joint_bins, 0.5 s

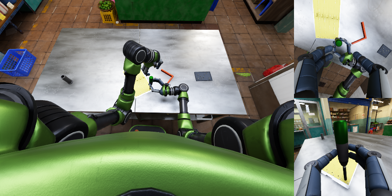R joints 3 -3 87 88 -104 -7, 481 -10 887, 49 87 0, 87 -49 0, 23, tips 0 -21 145, 12 19 146, -12 19 146. L joints -25 16 132 22 -101 156, 479 -9 1050, 18 -8 -98, 49 -85 16, 50, tips 0 34 145, 12 -33 146, -12 -33 146. Torso joints 597. Base. Camera 88 3 1577, 36 2 -93, 6 -100 0

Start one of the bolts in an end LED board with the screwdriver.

128 128 127 128 128 127 16 128 128 128 128 128 128 128 128 128 128 128 128 128 128 128 101 128 128 128 128 128 128 128 128 128 128 128 128 128
